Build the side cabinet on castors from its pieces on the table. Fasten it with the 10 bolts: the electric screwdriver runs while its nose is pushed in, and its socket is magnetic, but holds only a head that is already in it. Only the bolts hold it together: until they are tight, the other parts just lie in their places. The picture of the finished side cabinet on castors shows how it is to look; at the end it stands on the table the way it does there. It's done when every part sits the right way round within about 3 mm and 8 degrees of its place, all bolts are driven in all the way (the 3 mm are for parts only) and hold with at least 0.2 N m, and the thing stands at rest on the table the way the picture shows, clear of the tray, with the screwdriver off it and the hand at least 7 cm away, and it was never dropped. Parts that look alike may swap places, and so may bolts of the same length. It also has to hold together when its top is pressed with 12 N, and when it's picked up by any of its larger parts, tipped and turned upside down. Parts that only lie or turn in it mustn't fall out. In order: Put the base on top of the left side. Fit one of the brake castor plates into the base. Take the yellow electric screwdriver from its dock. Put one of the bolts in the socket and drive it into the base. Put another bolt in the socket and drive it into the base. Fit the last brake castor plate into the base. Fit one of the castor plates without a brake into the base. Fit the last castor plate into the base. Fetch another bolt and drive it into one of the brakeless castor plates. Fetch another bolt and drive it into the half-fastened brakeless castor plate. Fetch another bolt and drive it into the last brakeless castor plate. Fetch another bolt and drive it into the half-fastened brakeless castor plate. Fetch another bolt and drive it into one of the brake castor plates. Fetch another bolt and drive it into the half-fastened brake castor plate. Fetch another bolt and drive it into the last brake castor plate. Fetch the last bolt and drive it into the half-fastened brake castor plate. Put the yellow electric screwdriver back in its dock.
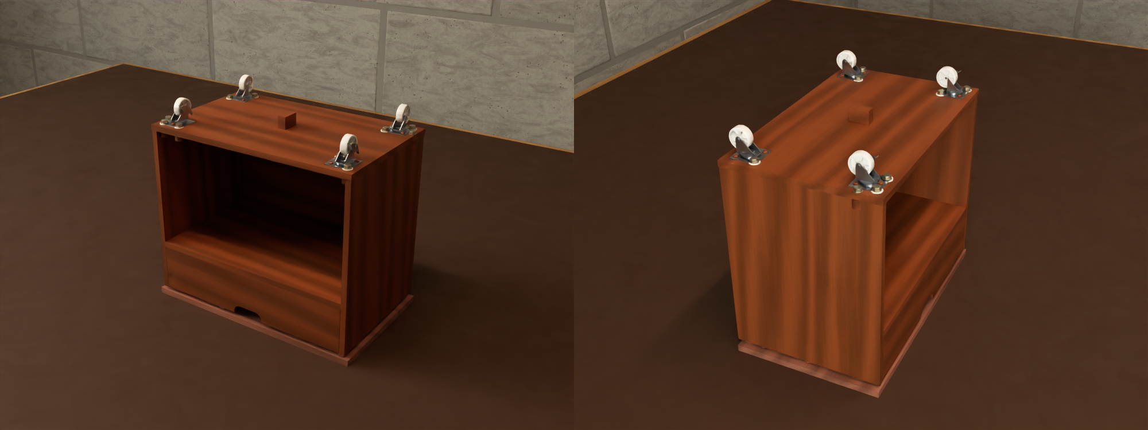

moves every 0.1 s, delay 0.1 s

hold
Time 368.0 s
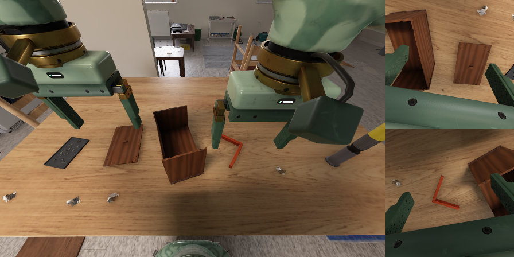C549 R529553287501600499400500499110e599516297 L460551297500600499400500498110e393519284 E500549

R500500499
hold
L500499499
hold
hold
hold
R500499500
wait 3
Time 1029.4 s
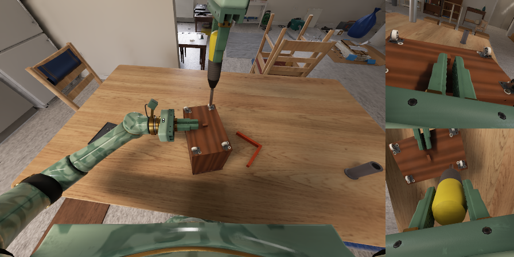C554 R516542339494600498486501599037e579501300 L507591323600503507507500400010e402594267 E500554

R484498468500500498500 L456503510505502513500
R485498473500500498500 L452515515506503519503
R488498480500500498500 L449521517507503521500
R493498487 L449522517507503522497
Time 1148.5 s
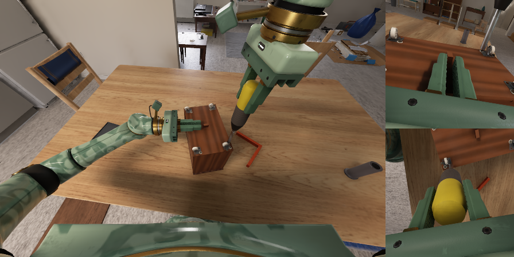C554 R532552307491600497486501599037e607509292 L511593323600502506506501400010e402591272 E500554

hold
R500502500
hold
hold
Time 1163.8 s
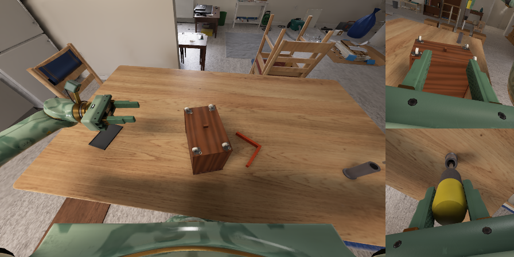C554 R672569298493599508579501561037e643539234 L460574321600502506506501400050e375568252 E500554

Re500495498
Le499502500
Re500496499
hold
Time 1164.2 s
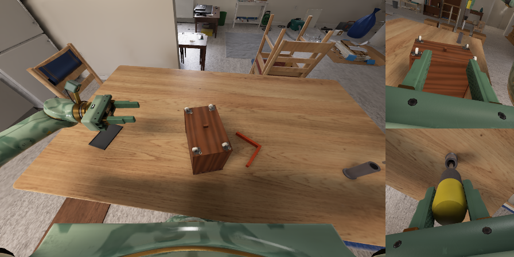C554 R672569298493599508579501561037e643539234 L460575321600502506506501400050e375568252 E500554

hold
hold
hold
R500500500
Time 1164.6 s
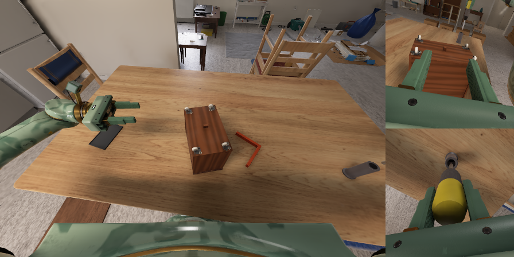C554 R672570298493599508579501561037e643539234 L460575321600502506506501400050e375569253 E500554

R500504499
R501509499
R501514500
R501519500
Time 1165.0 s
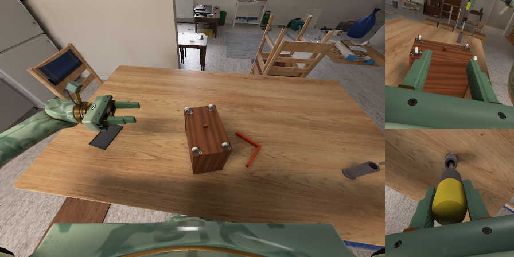C554 R673573298493599508579501561037e643540233 L460575321600502506506501400050e375569253 E500554

R501524499
R501526499
R501527499
R500526499
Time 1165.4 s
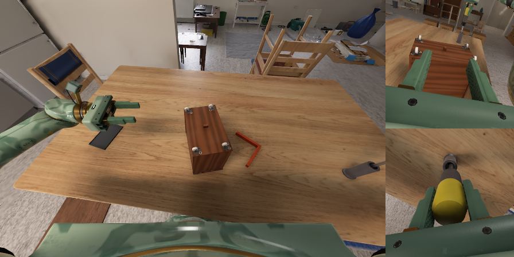C554 R673584299493599508579501561037e643541231 L460575321600502506506501400050e375569253 E500554

R500524499
R499520499
R499515499
R499509500
